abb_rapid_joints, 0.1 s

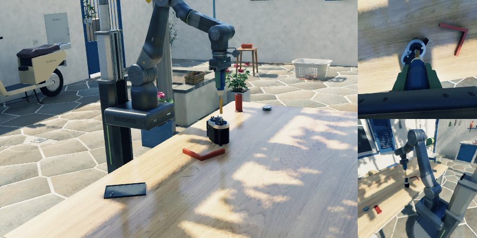R joints 5 33 76 0 71 1, 570 -108 1035, 0 0 -100, -10 -99 0, 30. Torso joints 455. Base. Camera 1391 -1759 1441, -51 81 -29, 85 52 -5
MoveAbsJ [4.8,32.9,76.2,0.1,70.7,0.9], vmax, fine, tool0;
g_MoveTo 30.0;
Set_torso [455.2];
Set_base [0.0,0.0,0.0];

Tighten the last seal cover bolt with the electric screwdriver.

MoveAbsJ [2.3,33.1,76.9,0.2,69.7,3.4], vmax, fine, tool0;
g_MoveTo 20.1;
Set_base [0.0,0.1,0.0];
